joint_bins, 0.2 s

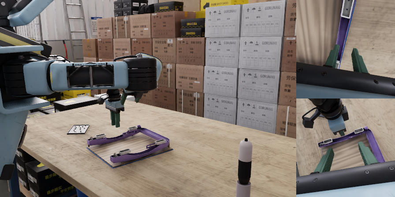R joints 115 49 -95 100 111 -48 -33, 547 -126 230, 18 65 -74, 97 -26 1, 61. L joints 110 5 -105 65 93 -75 51, 563 12 87, 0 0 -100, 15 99 0, 32. Torso joints 430. Base. Camera -246 -1085 514, 67 71 -22, 72 -69 -2

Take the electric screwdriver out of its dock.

128 128 128 128 128 128 128 142 128 128 128 128 128 128 128 74 128 116 131 128
